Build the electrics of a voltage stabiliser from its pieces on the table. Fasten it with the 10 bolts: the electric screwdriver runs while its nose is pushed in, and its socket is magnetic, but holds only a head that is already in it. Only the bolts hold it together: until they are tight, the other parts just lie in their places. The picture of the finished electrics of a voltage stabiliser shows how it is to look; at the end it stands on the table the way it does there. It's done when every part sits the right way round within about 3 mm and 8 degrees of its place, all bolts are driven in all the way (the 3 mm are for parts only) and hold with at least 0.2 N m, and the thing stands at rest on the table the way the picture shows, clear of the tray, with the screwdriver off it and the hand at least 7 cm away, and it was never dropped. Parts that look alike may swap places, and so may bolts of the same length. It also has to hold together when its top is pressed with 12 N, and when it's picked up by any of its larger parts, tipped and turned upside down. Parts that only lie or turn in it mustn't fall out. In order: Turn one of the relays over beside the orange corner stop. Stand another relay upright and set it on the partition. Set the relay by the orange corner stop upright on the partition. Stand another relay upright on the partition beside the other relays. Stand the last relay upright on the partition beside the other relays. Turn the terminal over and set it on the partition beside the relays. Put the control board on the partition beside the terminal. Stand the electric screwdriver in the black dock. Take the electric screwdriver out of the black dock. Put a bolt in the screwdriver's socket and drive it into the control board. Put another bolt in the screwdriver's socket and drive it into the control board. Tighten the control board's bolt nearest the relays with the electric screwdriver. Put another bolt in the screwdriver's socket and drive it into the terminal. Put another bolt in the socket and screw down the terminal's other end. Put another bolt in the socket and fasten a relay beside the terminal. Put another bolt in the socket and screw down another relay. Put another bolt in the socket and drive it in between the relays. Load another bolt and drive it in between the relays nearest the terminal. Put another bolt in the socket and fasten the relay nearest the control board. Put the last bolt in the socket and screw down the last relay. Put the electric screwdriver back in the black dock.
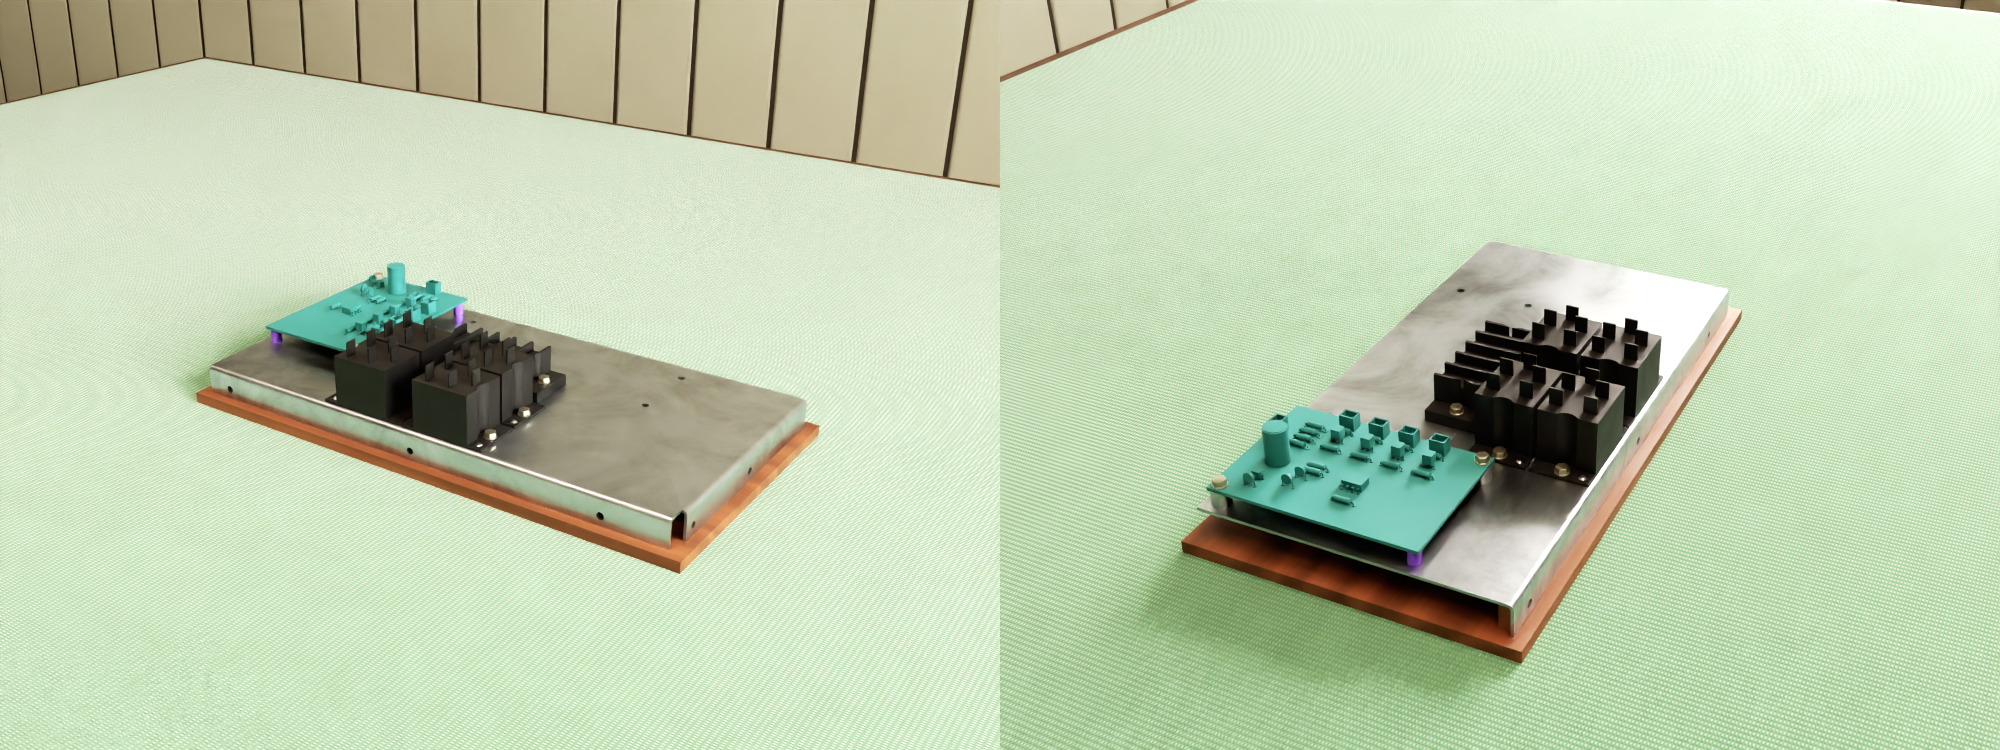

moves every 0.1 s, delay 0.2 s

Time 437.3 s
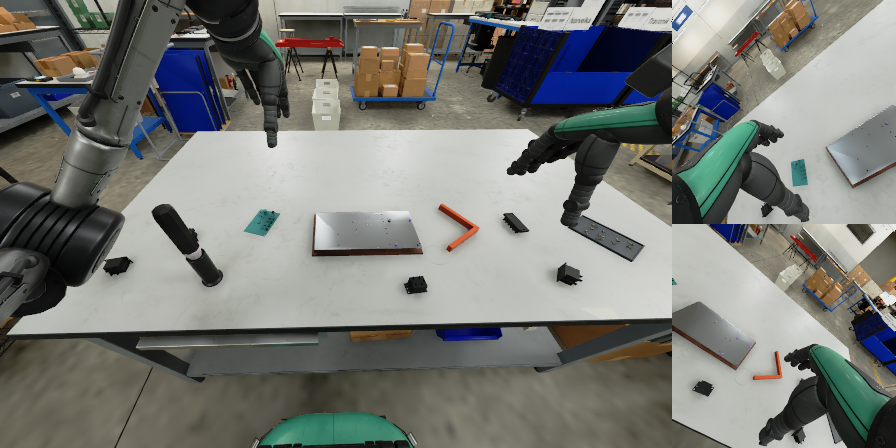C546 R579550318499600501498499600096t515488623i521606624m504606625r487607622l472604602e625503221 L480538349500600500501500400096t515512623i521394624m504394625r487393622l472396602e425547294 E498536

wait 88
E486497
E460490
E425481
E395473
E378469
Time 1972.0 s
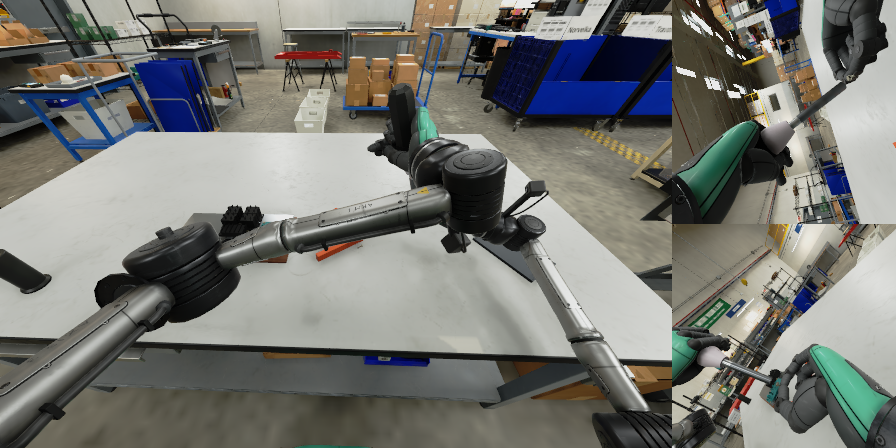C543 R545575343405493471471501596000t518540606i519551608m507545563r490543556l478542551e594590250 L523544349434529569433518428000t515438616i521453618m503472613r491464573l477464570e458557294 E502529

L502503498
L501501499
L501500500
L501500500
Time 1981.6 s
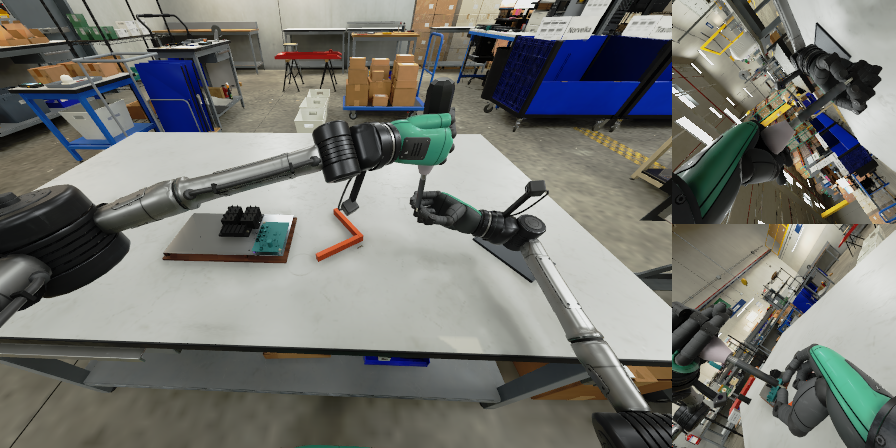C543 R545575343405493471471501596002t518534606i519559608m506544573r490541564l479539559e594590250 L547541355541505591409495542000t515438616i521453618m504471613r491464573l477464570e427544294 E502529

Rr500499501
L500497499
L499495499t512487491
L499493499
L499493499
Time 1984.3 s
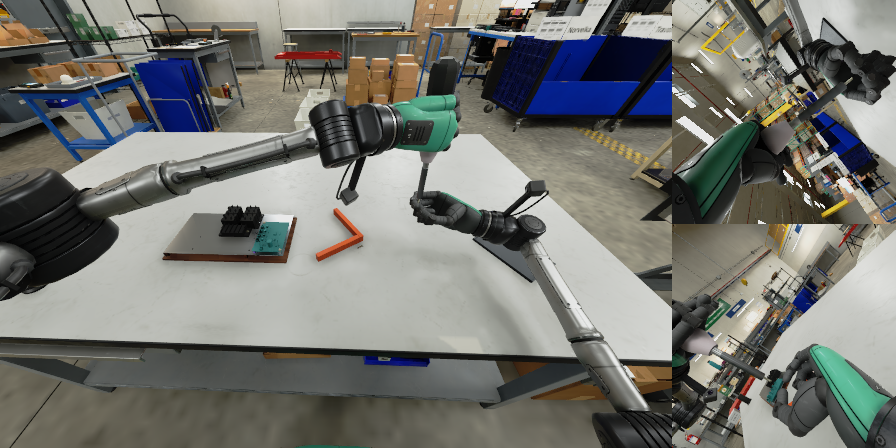C543 R545575343405493471471501596003t518534606i518560608m506544574r490540566l479539560e594590250 L547535355541505591409495542000t515438616i521453618m504471613r491464573l477464570e426539295 E502529

hold
hold
hold
hold
Lm499502498
hold
hold
hold
hold
Lm500501499
hold
Lt511487492
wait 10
Lt512487491
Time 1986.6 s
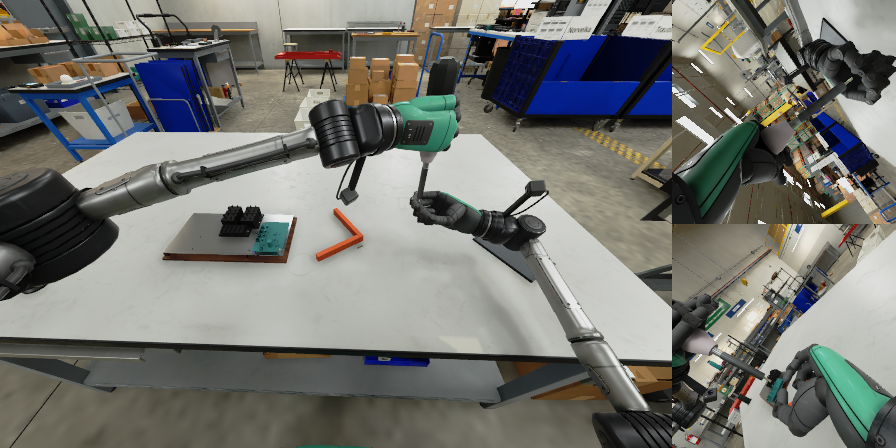C543 R545575343405493471471501596003t518534606i518560608m506544574r490540566l479539560e594590250 L547535355541505591409495542000t515438616i521453618m503472613r491464573l477464570e426539295 E502529

hold
hold
Lm500501500
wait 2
Lm499501498
Lm499502498
hold
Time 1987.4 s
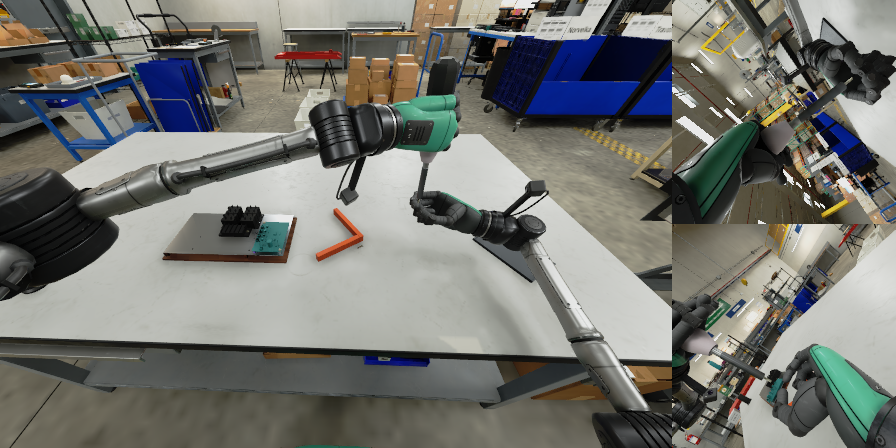C543 R545575343405493471471501596003t518534606i518560608m506544574r490540566l479539560e594590250 L547535355541505591409495542000t515438616i521453618m503472612r491464573l477464570e426539295 E502529

Lm500501500
Lm500501499
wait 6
R502500500 L497499499
R508500502 L489500501499498501500
R515500505 L479502503499496501500
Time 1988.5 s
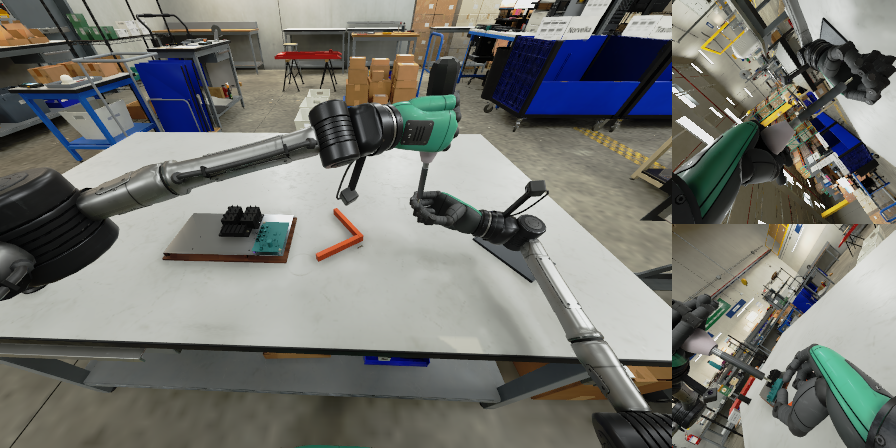C543 R545575343405493471471501596003t518534606i518560608m506544574r490540566l479539560e594590250 L547535355541505591409495542000t515438616i521453618m504471613r491464573l477464570e426539295 E502529

R523499507 L470504504499495501500
R529498508 L463506505499493501500
R533495510 L457507506498491501500
R534492511 L453507507498489501500
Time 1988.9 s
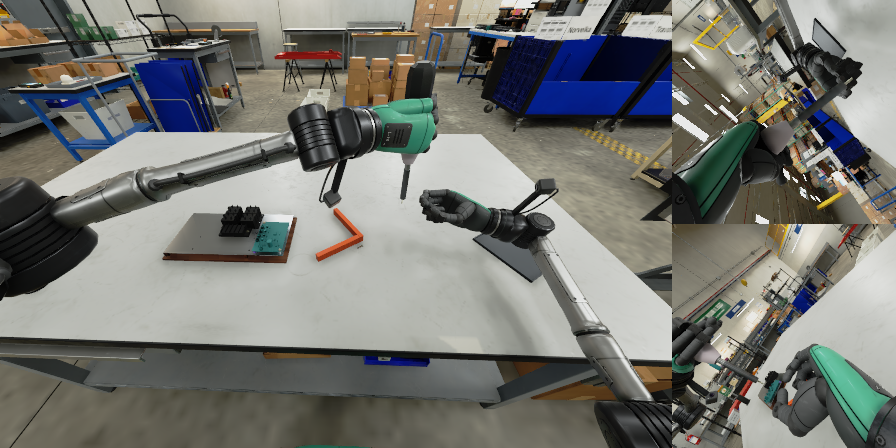C543 R552575345405492471471501596003t518534606i518560608m506544574r490540566l479539560e595588252 L537536357536505593407494536000t515438616i521453618m504471613r491464573l477464570e421540293 E502529

R532490511 L450508508499488502500
R528491509 L450509508499487502500
R523492508 L451509508498487502500
R520493507 L451508509498487502500
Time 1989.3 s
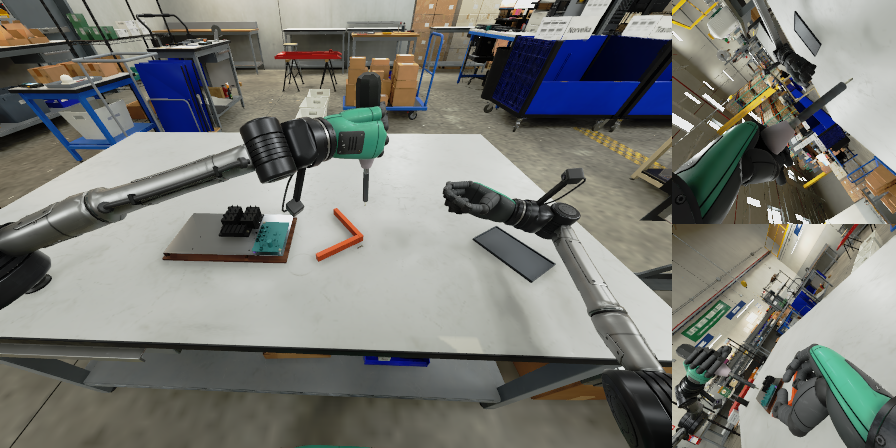C543 R566573350405492471471501596003t518534606i518560608m506544574r490540566l479539560e598582259 L516540360521506598403493522000t515438616i521453618m504471613r491464573l477464570e409544286 E502529

R516495505 L451508509498486502500
R512496502 L450509509498486501500m500501500
R506497500 L450507510498486501500
R502498500 L450507510498486502500
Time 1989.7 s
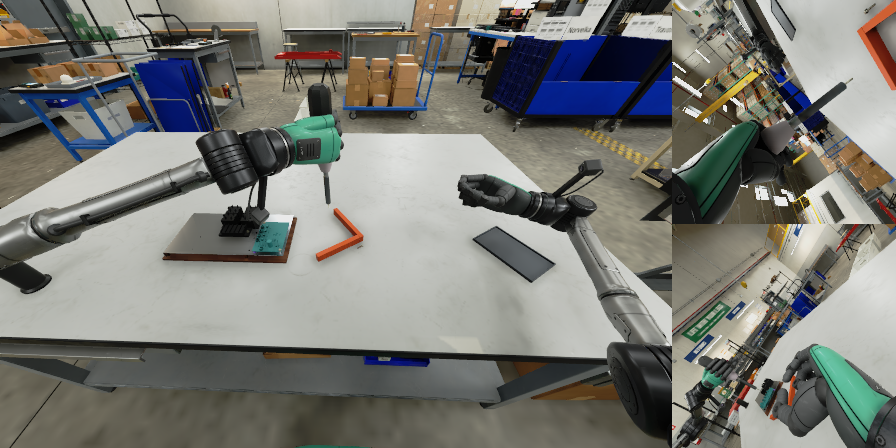C543 R574570352405492471471501596003t518534606i518560608m506544574r490540566l479539560e599576264 L498544364505508600401491505000t515438616i521453618m504471613r491464573l477464570e399547278 E502529

L452507509498487502500m499501499
L453507508498487501500
L453507508498488501500m499502498
L454506507498489501500
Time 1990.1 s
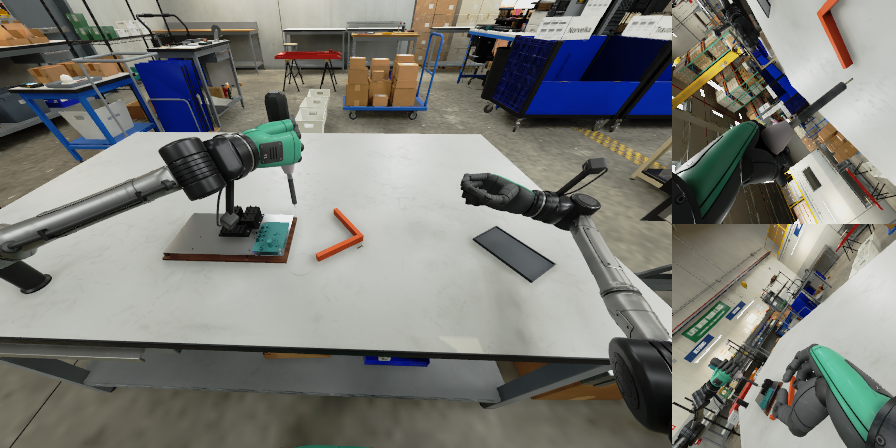C543 R575570353405493471471501596003t518534606i518560608m506544574r490540566l479539560e599575265 L474548369483510598402488484000t515438616i521453618m503471613r491464573l477464570e392547270 E502529

L459507507498490501500
L465507506499492500500
L470508506499494500500
L476511504499495500500
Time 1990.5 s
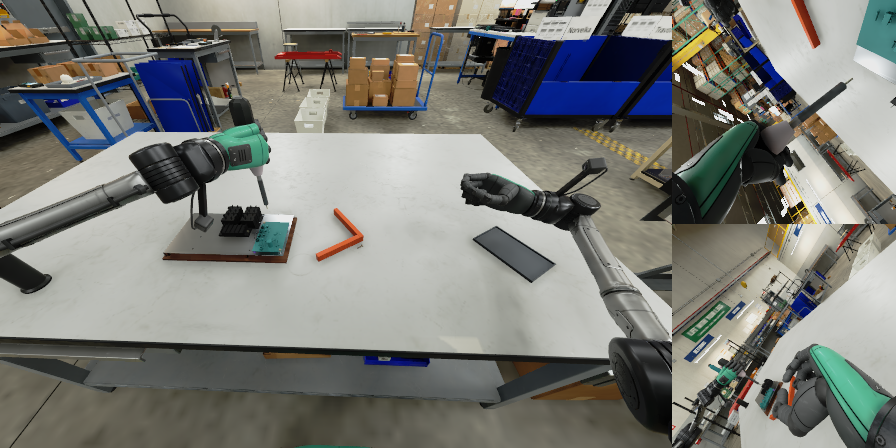C543 R575570353405493471471501596003t518534606i518560608m506544574r490540566l479539560e599575265 L455552372469511594406487470000t515438616i521453618m503472613r491464573l477464570e387547264 E502529

L487513501
L495513499
L499506499t511487492
hold
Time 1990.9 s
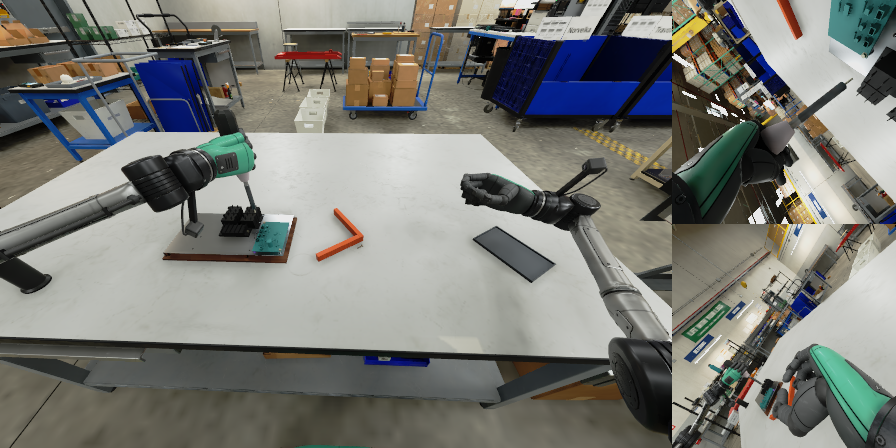C543 R575570353405493471471501596003t518534606i518560608m506544574r490540566l479539560e599575265 L447557374464512592407486465000t515438616i521453618m503472613r491464573l477464570e385547260 E502529

hold
hold
L500499499499500499500
hold
hold
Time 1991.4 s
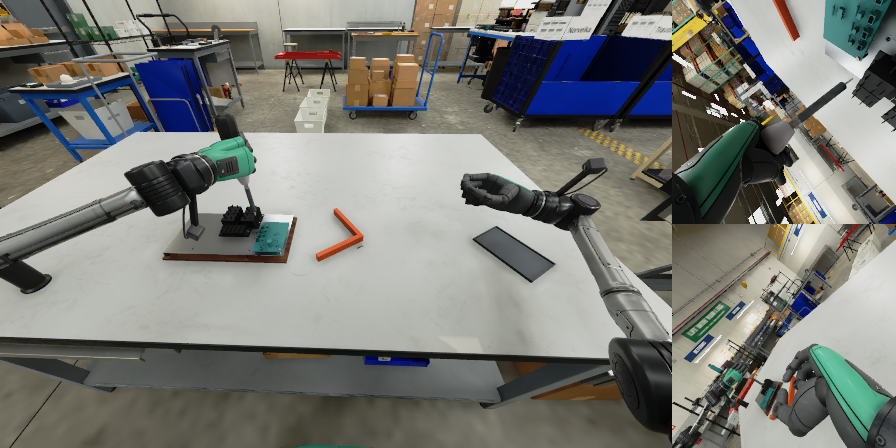C543 R575570353405493471471501596003t518534606i518560608m506544574r490540566l479539560e599575265 L446558374463512592407486465000t515438616i521453618m503472613r491464573l477464570e385548260 E502529

hold
hold
hold
hold
hold
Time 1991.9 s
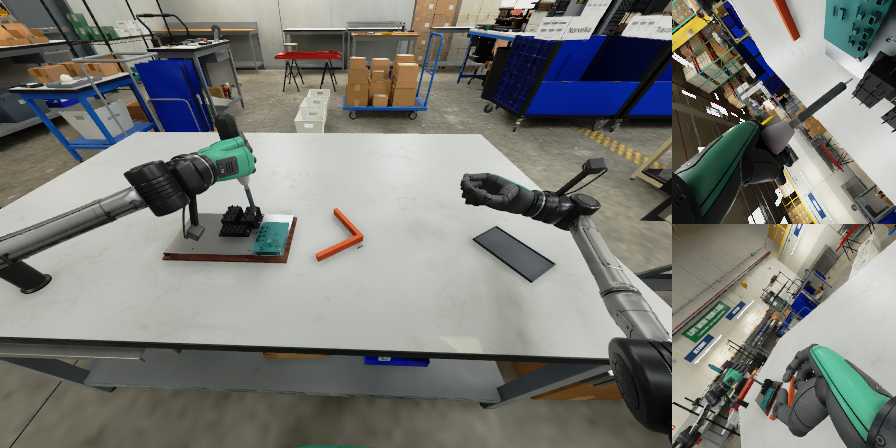C543 R575570353405493471471501596003t518534606i518560608m506544574r490540566l479539560e599575265 L446558374463512592407487465000t515438616i521453618m503472613r491464573l477464570e385548259 E502529

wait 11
Lm500501499
hold
hold
hold
hold
hold
hold
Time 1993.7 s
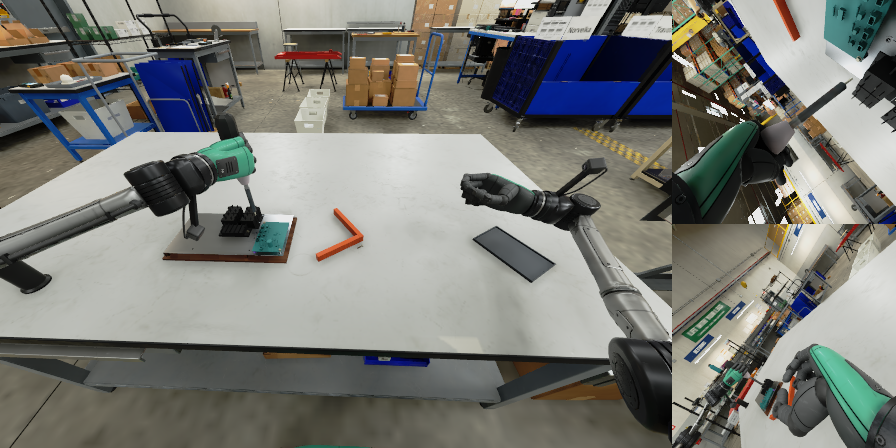C543 R575570353405493471471501596003t518534606i518560608m506544574r490540566l479539560e599575265 L446558374463512592407487465000t515438616i521453618m504471613r491464573l477464570e385548259 E502529

hold
hold
hold
hold
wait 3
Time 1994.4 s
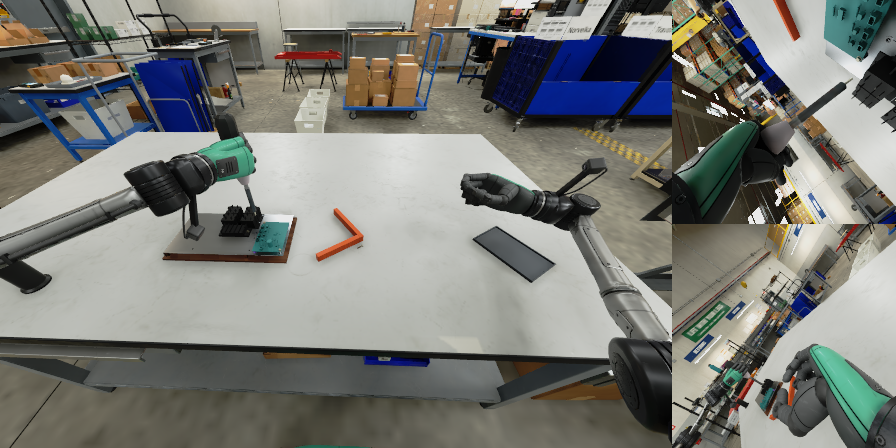C543 R575570353405493471471501596003t518534606i518560608m506544574r490540566l479539560e599575265 L446558374463512592407487465000t515438616i521453618m504471613r491464573l477464570e385548259 E502529

hold
hold
hold
hold
hold
Lt512487491
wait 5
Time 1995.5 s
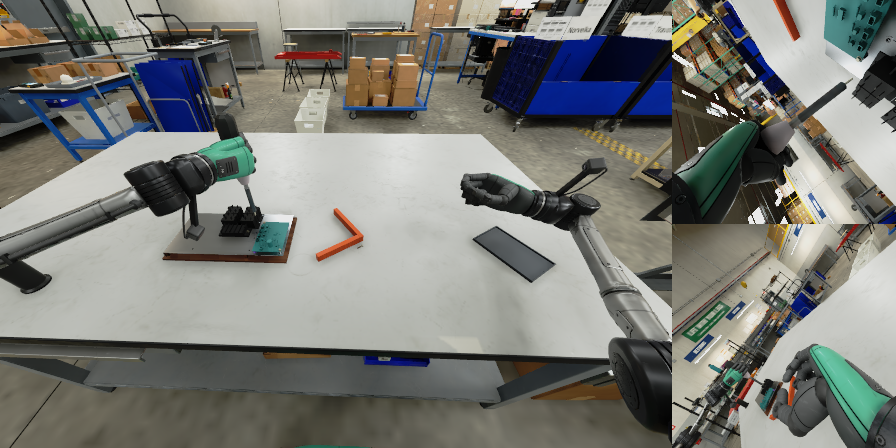C543 R575570353405493471471501596003t518534606i518560608m506544574r490540566l479539560e599575265 L446558374463512592407487465000t515438616i521453618m504471613r491464573l477464570e385548259 E502529

hold
hold
hold
hold
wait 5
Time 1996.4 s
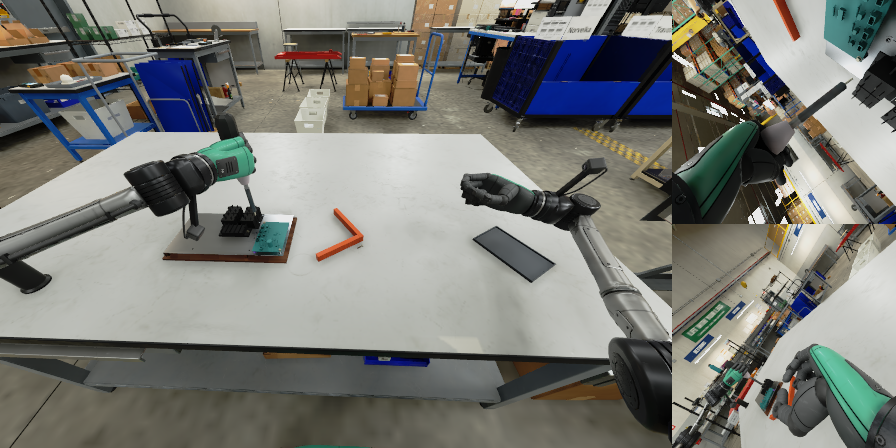C543 R575570353405493471471501596003t518534606i518560608m506544574r490540566l479539560e599575265 L446558374463512592407487465000t515438616i521453618m504471613r491464573l477464570e385548259 E502529

hold
hold
hold
hold
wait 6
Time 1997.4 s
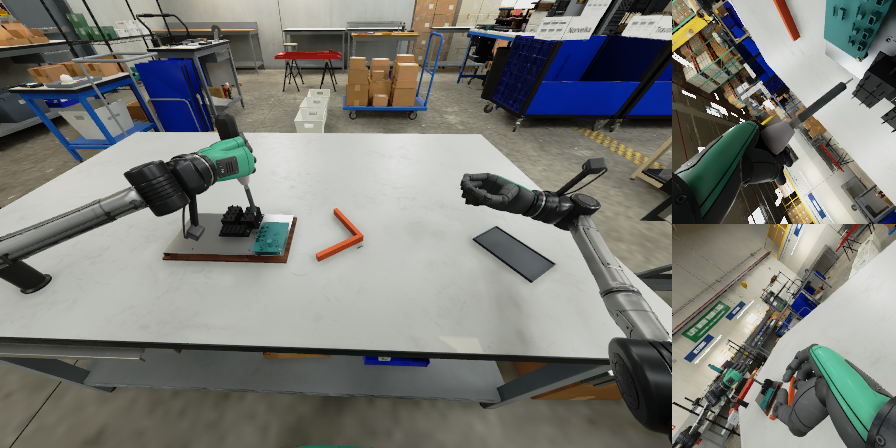C543 R575570353405493471471501596003t518534606i518560608m506544574r490540566l479539560e599575265 L446558374463512592407487465000t515438616i521453618m504471613r491464573l477464570e385548259 E502529

hold
hold
hold
hold
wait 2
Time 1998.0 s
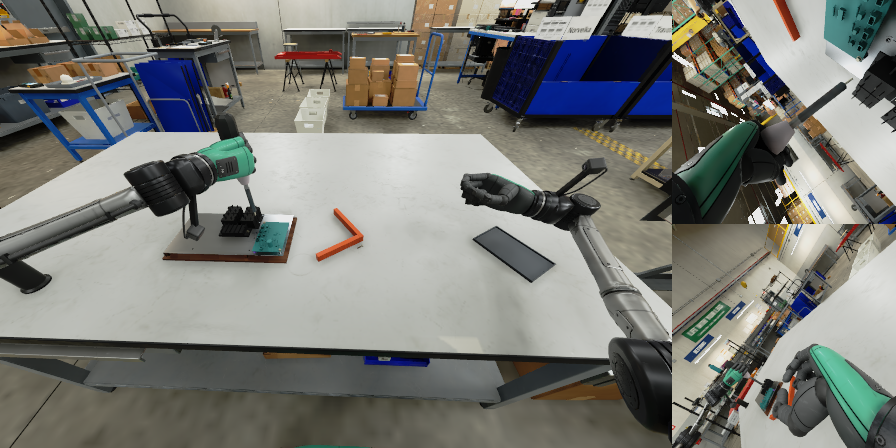C543 R575570353405493471471501596003t518534606i518560608m506544574r490540566l479539560e599575265 L446558374463512592407487465000t515438616i521453618m504471613r491464573l477464570e385548259 E502529

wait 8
L501500500
L501502501t511487492
L500504501
L500505500
L500504499
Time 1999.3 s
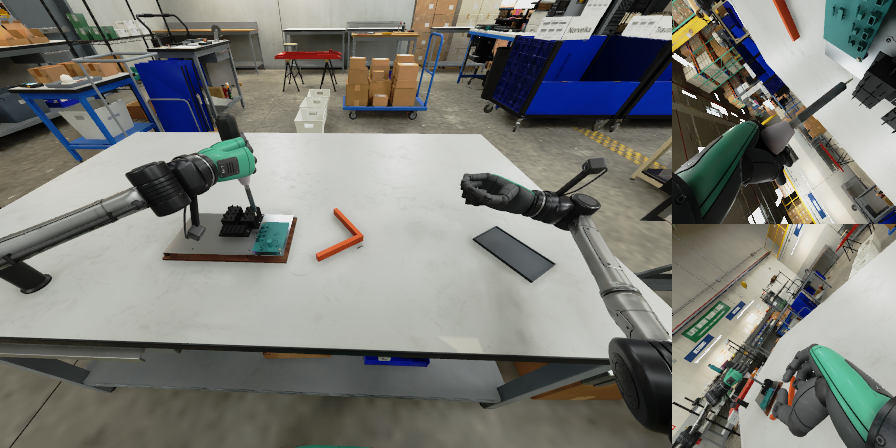C543 R575570353405493471471501596003t518534606i518560608m506544574r490540566l479539560e599575265 L446558374463512592407487465000t515438616i521453618m504471613r491464573l477464570e385549260 E502529

L500503499
L500503499
L500504499
L500504499
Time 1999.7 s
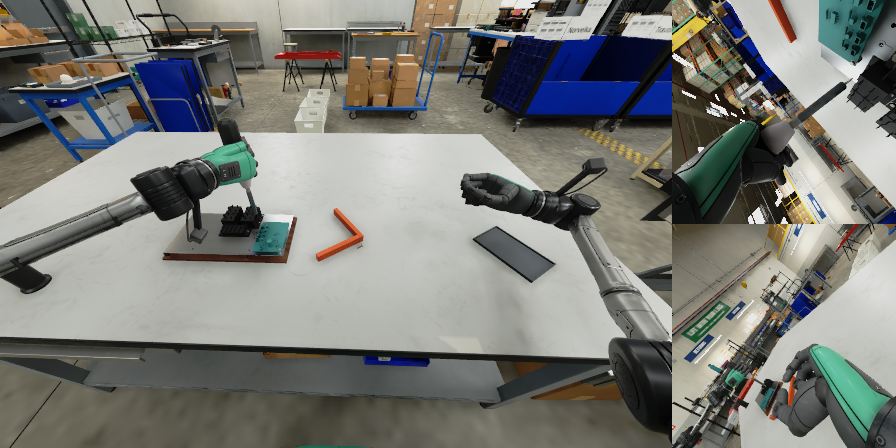C543 R575570353405493471471501596003t518534606i518560608m506544574r490540566l479539560e599575265 L446561374463512592407487465000t515438616i521453618m504471613r491464573l477464570e385549260 E502529

L500504499
L500505499
L499504499
L499504499
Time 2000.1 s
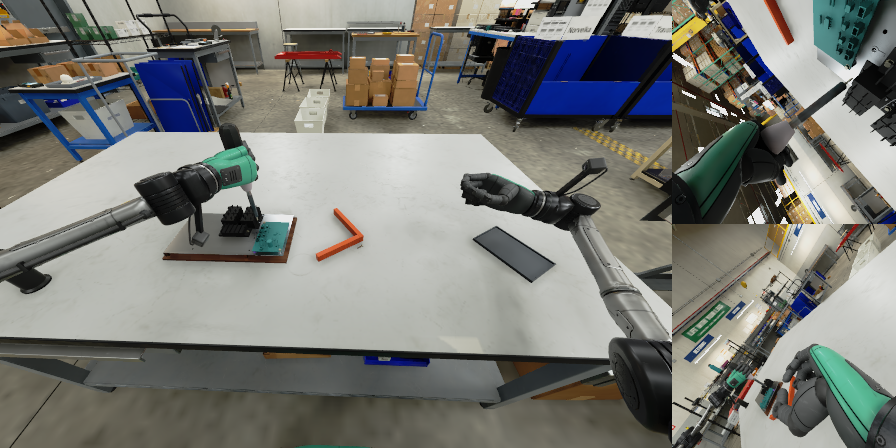C543 R575570353405493471471501596003t518534606i518560608m506544574r490540566l479539560e599575265 L446563374463512592407487465000t515438616i521453618m504471613r491464573l477464570e385550259 E502529

L499504499
L499503499
L499501499
L500501499t512487491
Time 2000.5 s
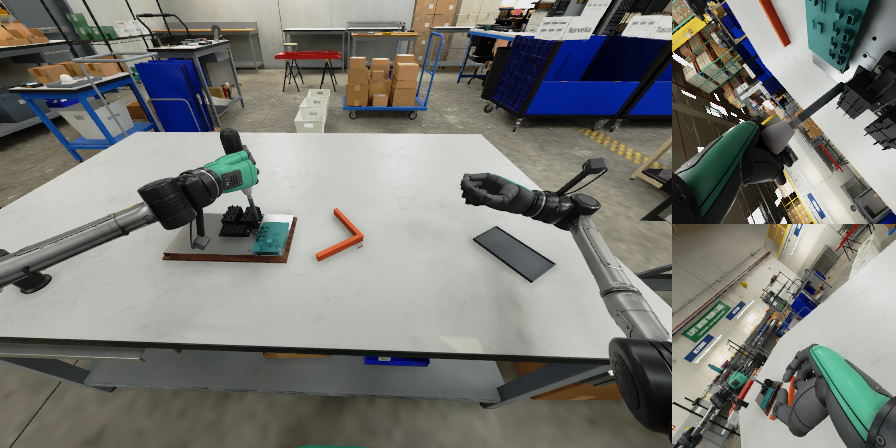C543 R575570353405493471471501596003t518534606i518560608m506544574r490540566l479539560e599575265 L446566374463512592407487465000t515438616i521453618m504471613r491464573l477464570e385551259 E502529

hold
L500500499
L500500499
hold
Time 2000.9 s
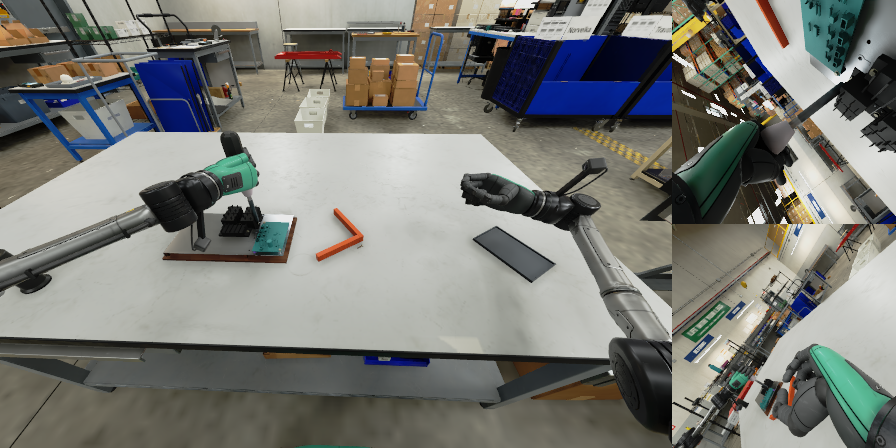C543 R575570353405493471471501596003t518534606i518560608m506544574r490540566l479539560e599575265 L446567374463512592407487465000t515438616i521453618m504471613r491464573l477464570e385552259 E502529

L500500500
L500500500
hold
L500500499
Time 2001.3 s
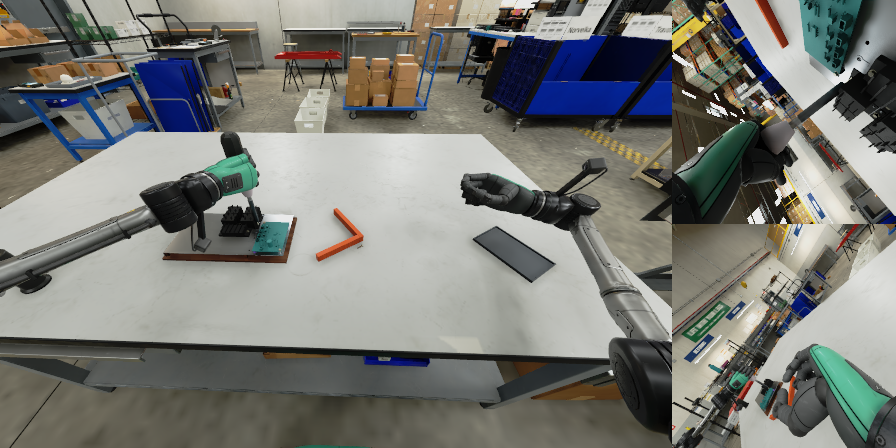C543 R575570353405493471471501596003t518534606i518560608m506544574r490540566l479539560e599575265 L446567374463512592407487465000t515438616i521453618m504471613r491464573l477464570e385552259 E502529

hold
L500500499
L500501499
L500501499
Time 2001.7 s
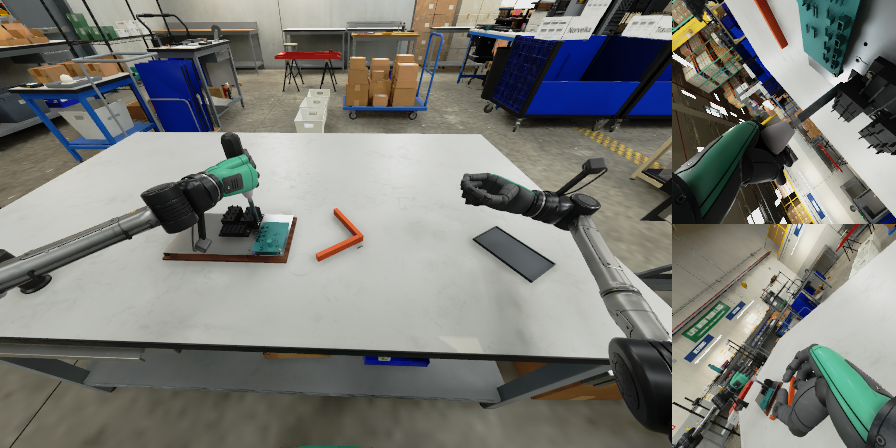C543 R575570353405493471471501596003t518534606i518560608m506544574r490540566l479539560e599575265 L446568374463512592407487465000t515438616i521453618m504471613r491464573l477464570e385552259 E502529

L500501499
L500501499
hold
L500500500
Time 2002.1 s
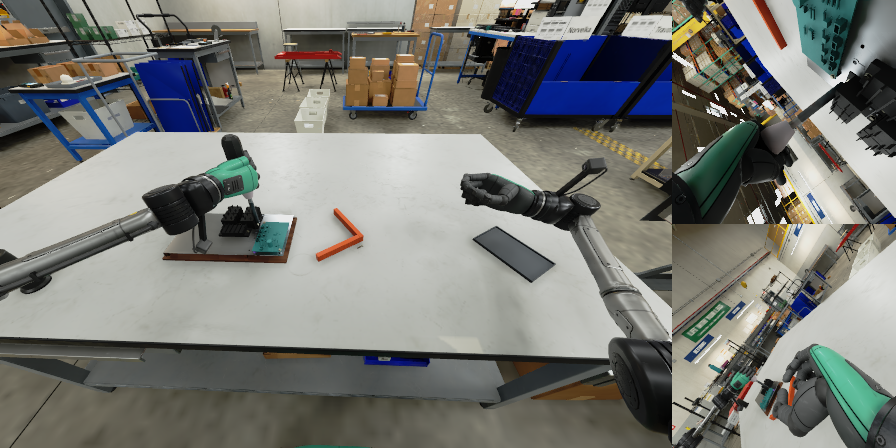C543 R575570353405493471471501596003t518534606i518560608m506544574r490540566l479539560e599575265 L446568374463512592407487465000t515438616i521453618m504471613r491464573l477464570e385553259 E502529

hold
L500500499
L500500499
L500500499
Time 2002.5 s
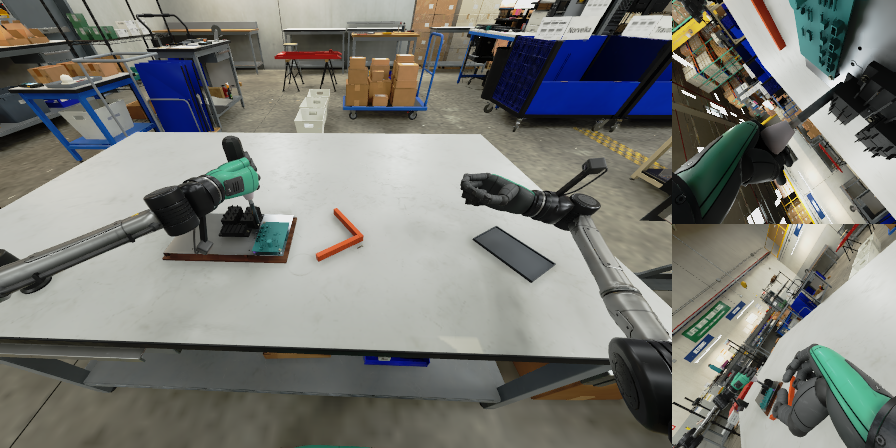C543 R575570353405493471471501596003t518534606i518560608m506544574r490540566l479539560e599575265 L446569374463512592407487465000t515438616i521453618m504471613r491464573l477464570e386553259 E502529

hold
hold
L500499500
hold
L500499499
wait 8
L500501499
L500503499
L500505499
L500505500
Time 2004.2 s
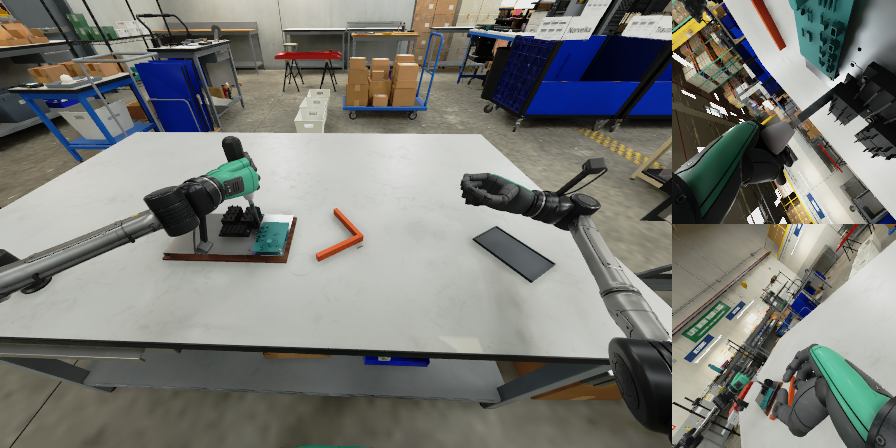C543 R575570353405493471471501596003t518534606i518560608m506544574r490540566l479539560e599575265 L446569374463512592407487465000t515438616i521453618m504471613r491464573l477464570e385553259 E502529

L500505500
L500505500
L500506499
hold
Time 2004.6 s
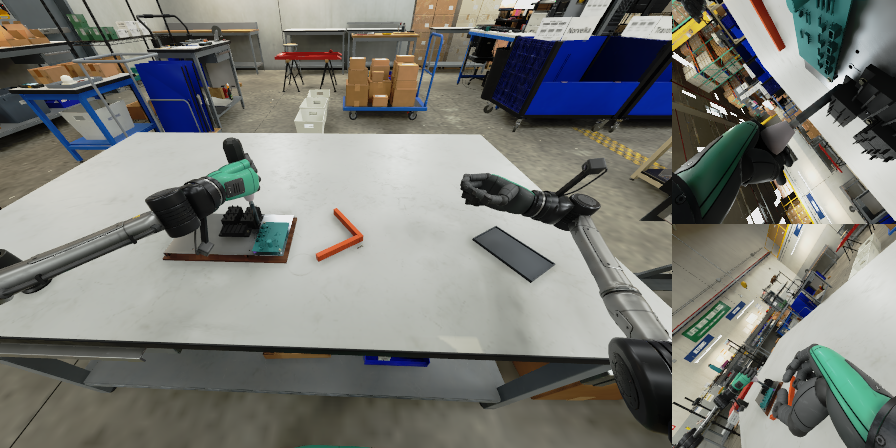C543 R575570353405493471471501596003t518534606i518560608m506544574r490540566l479539560e599575265 L446570374463513592407487465000t515438616i521453618m504471613r491464573l477464570e386553259 E502529

hold
L500505500
hold
hold
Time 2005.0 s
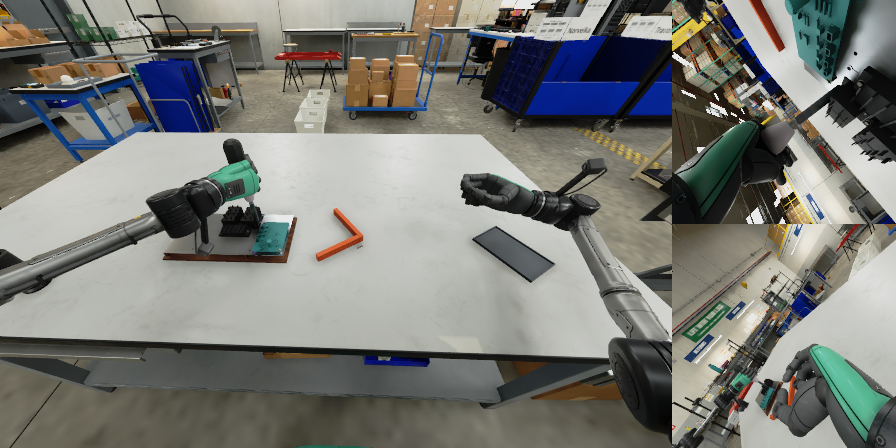C543 R575570353405493471471501596003t518534606i518560608m506544574r490540566l479539560e599575266 L446571374464513592407487465000t515438616i521453618m504471613r491464573l477464570e386554259 E502529

Lm499502498
hold
hold
Lm500501499
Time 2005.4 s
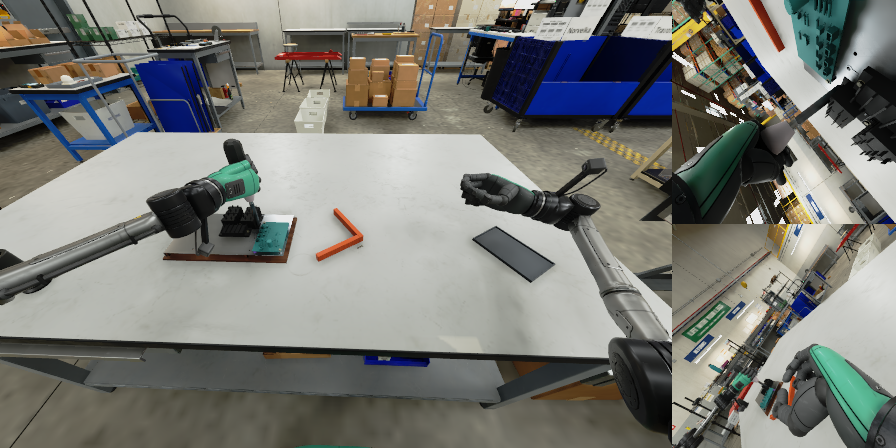C543 R575570353405493471471501596003t518534606i518560608m506544574r490540566l479539560e599575266 L446571375464513592407487465000t515438616i521453618m503472613r491464573l477464570e386554259 E502529

L500505499
hold
hold
hold
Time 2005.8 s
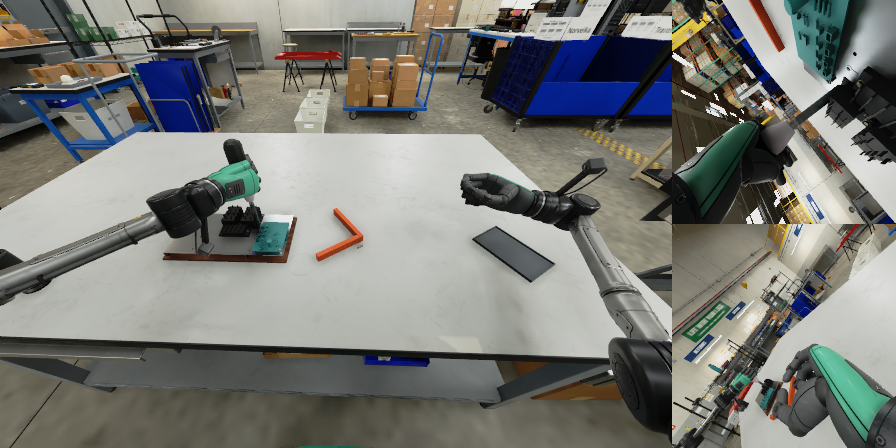C543 R575570353405493471471501596003t518534606i518560608m506544574r490540566l479539560e599575265 L446571374464513592407487465000t515438616i521453618m503472612r491464573l477464570e386554259 E502529

hold
hold
L500505500
hold
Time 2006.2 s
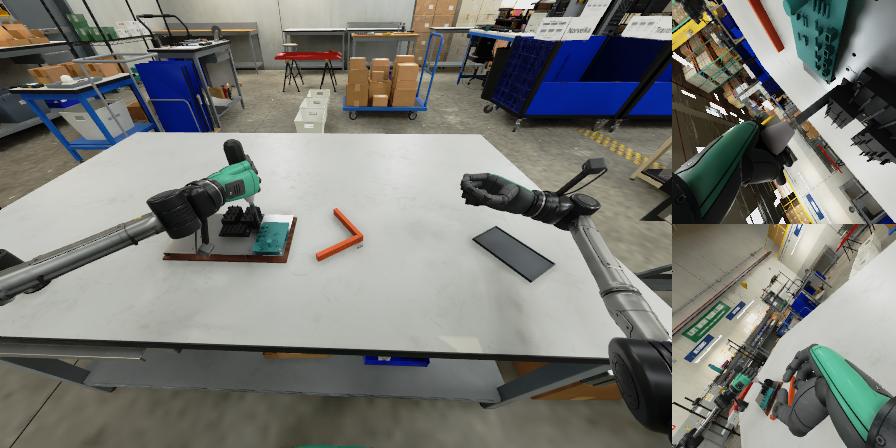C543 R575570353405493471471501596003t518534606i518560608m506544574r490540566l479539560e599575265 L446571374464513592407487465000t515438616i521453618m504472612r491464573l477464570e386554259 E502529

hold
hold
hold
hold
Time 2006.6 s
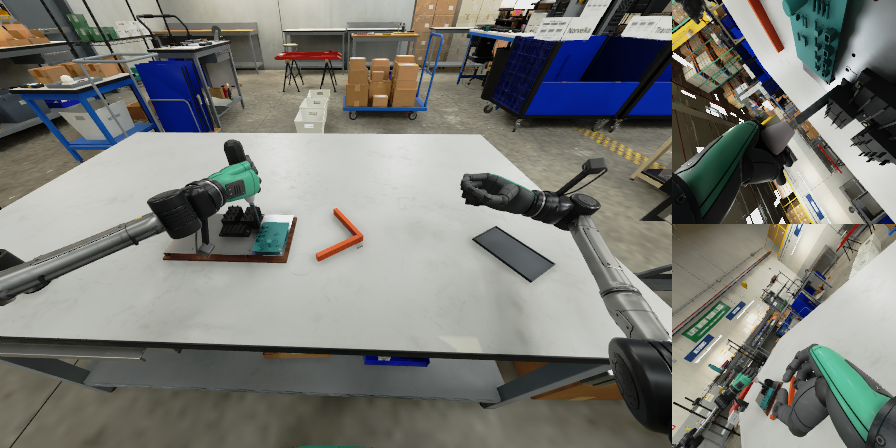C543 R575570353405493471471501596003t518534606i518560608m506544574r490540566l479539560e599575266 L446571375464513592407487465000t515438616i521453618m504472612r491464573l477464570e386554259 E502529

L500505499m500501500
hold
hold
Lm499501499
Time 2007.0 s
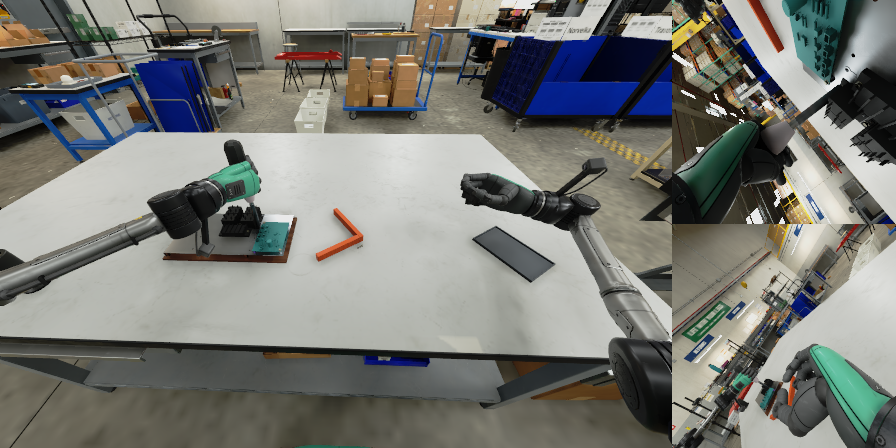C543 R575570353405493471471501596003t518534606i518560608m506544574r490540566l479539560e599575266 L446571375464513592407487465000t515438616i521453618m504472613r491464573l477464570e386554259 E502529

hold
Lm499502498
hold
hold
